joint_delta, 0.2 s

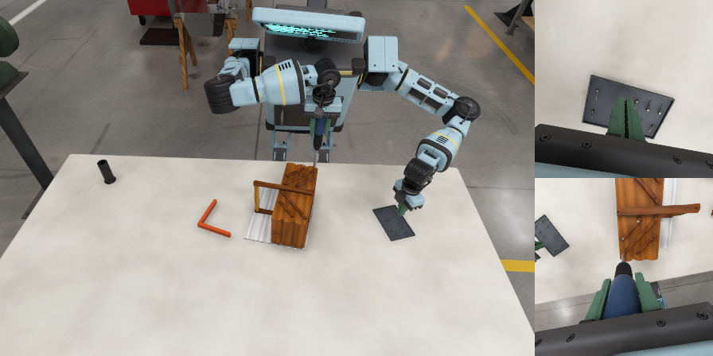R joints 127 9 -78 107 107 -100 101, 352 24 1097, 0 0 -100, 1 -100 0, 34. L joints 79 65 -75 109 71 -79 155, 436 352 802, 0 -1 -100, 93 37 0, 2. Torso joints 431. Base. Camera 1283 -98 1823, -70 -4 -71, -5 100 0

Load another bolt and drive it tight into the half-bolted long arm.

R509498508492509492498467 L502527523516557517447498 B500500500
